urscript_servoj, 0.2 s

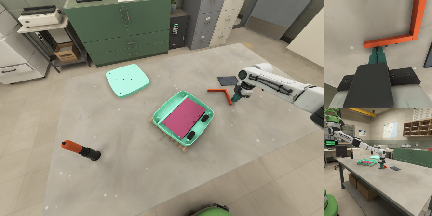R joints 71 70 -102 62 78 -71 -74, 775 -441 783, 0 1 -100, 93 -36 0, 6. Torso joints 454. Base. Head -20 56. Camera 509 171 1363, 52 -19 -83, -34 -94 0
servoj([1.2417, 1.2294, -1.7817, 1.0850, 1.3605, -1.2394, -1.2884])
rq_move(239)
set_torso([0.454])
set_base([0.000, 0.000, 0.0000])
set_head([-0.3465, 0.9787])

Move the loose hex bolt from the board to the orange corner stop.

servoj([1.2380, 1.2279, -1.7963, 1.0748, 1.3663, -1.2235, -1.2908])
rq_move(255)
set_torso([0.453])
